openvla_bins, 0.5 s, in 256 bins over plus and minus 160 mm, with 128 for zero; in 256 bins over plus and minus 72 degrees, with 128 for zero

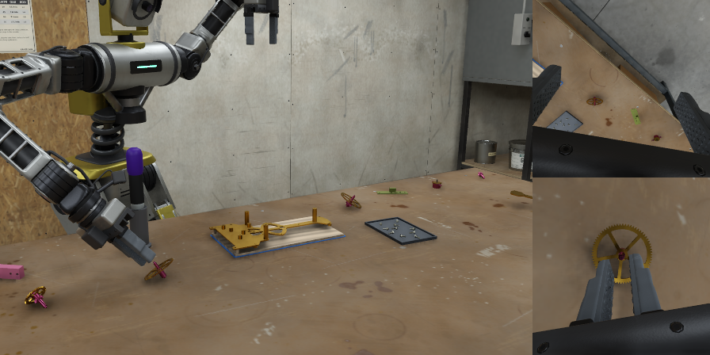R -228 148 1034, 68 67 31, 64 -33 -69, 17. L -12 -384 1542, 1 97 25, 53 -22 82, 110. Base. Camera 450, -1 -97 -25

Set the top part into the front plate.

136 135 131 129 128 129 39 128 128 128 128 128 128 255 128 128 128
